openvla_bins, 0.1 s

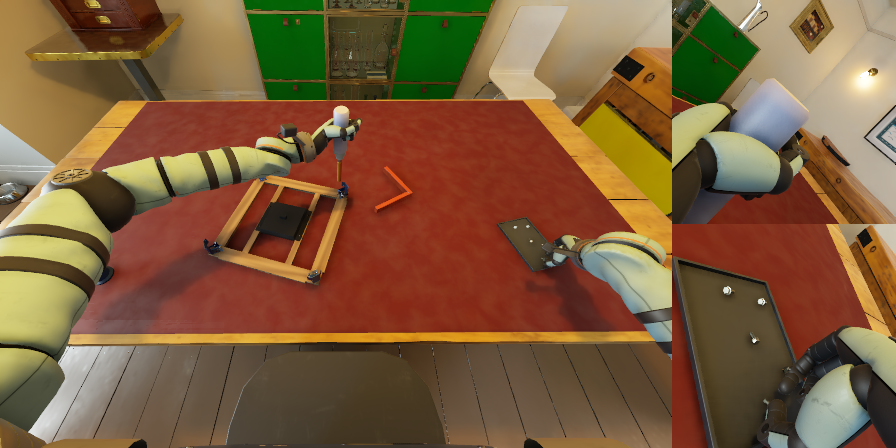R 537 87 573, 0 55 84, 64 -64 42, 2, tips 15 29 91, 15 50 91, 5 36 62. L 59 -196 486, 97 19 -15, -24 85 -48, 0, tips 30 -54 86, 16 -29 62, 5 -27 61. Base. Head 0 46. Camera 539, 0 -55 -84

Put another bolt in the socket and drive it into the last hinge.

128 129 130 128 128 129 4 128 128 128 128 128 128 128 128 128 128 128 128 128 128 128 0 128 128 128 128 128 128 128 128 128 128 128 128 128 128
